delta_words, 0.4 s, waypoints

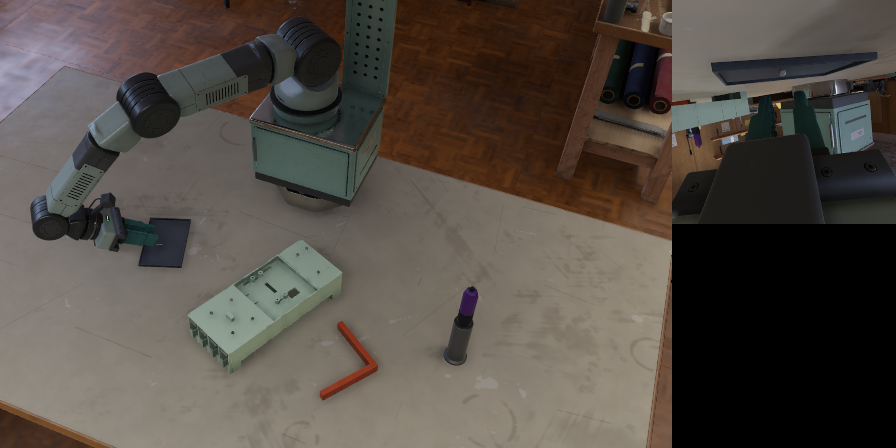R -365 1301 1216, 82 50 27, -33 3 94, 22. Camera 1347, 3 72 70, 100 -4 0

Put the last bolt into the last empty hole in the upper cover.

R right 1 down 10 away 5 tipaway 2 cw 1
